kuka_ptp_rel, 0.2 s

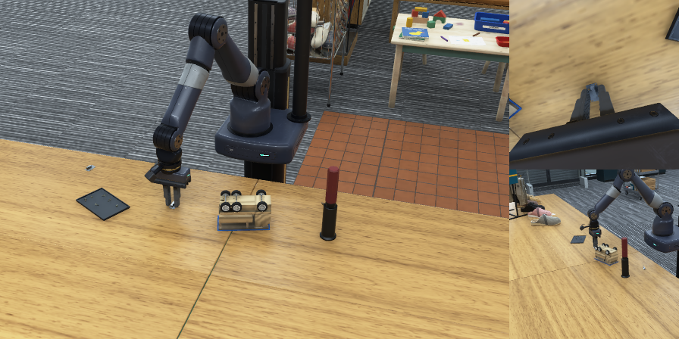R joints 13 49 83 0 48 -11, 532 -106 15, 0 0 -100, -3 -100 0, 18. Torso joints 430. Base. Camera 1999 570 1120, -82 -23 -53, -28 96 1

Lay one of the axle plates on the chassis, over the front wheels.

GRIP(0.0)
